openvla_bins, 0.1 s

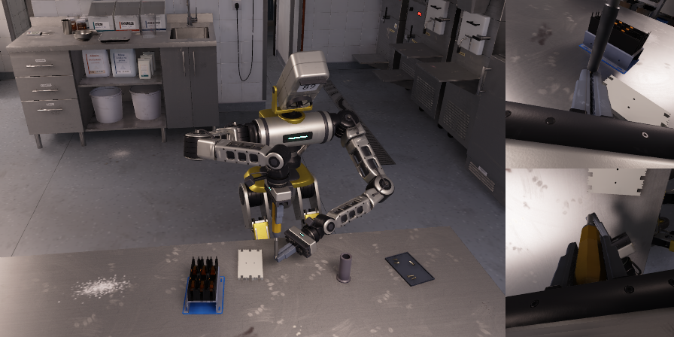R 74 149 1474, 0 87 49, -30 -47 83, 30. L 85 291 1562, -79 47 -40, -59 -40 70, 2. Base. Camera 1864, 0 -87 -49

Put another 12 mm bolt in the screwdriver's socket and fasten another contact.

128 128 128 128 128 128 0 128 128 128 128 128 128 0 128 128 128
